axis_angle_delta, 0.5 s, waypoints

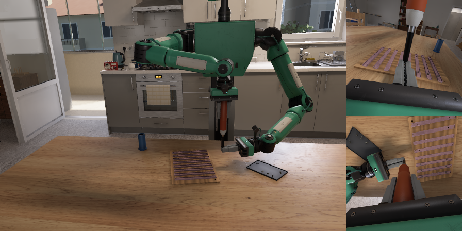R 538 -4 243, -1 0 -100, 20 -98 0, 29. L 536 4 77, 29 -96 -5, -96 -29 0, 2. Base. Camera 1617 -32 606, -93 -17 -32, -17 99 -4

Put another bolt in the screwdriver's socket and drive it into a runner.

right position: -0.1 -0.1 0.2; rotation: -0.18 0.98 0.12 0.2; gripper: 0.0
left position: 0.0 0.1 0.3; rotation: 0.95 0.31 0.03 4.2; gripper: 0.0
base: 0.0 0.0 0.0
